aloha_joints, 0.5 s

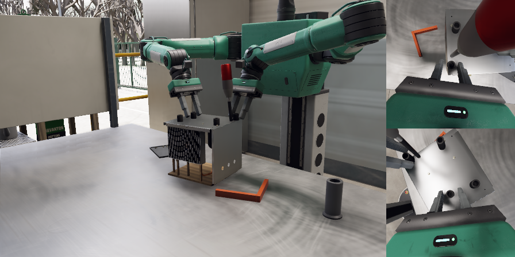R joints 90 36 -95 108 -86 55 -10, 560 -24 205, 9 50 -86, 99 -17 0, 36. L joints 101 35 -107 135 59 -82 105, 480 108 205, 50 0 -87, 1 -100 1, 36. Torso joints 617. Camera 1343 864 438, -64 -73 -24, -75 67 -3
[1.769, 0.617, -1.875, 2.351, 1.027, -1.425, 1.826, 0.32, 1.578, 0.636, -1.659, 1.889, -1.504, 0.968, -0.176, 0.33, 0.617]

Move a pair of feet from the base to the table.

[1.770, 0.620, -1.875, 2.351, 1.027, -1.420, 1.816, 0.00, 1.578, 0.636, -1.658, 1.888, -1.502, 0.968, -0.177, 0.00, 0.617]
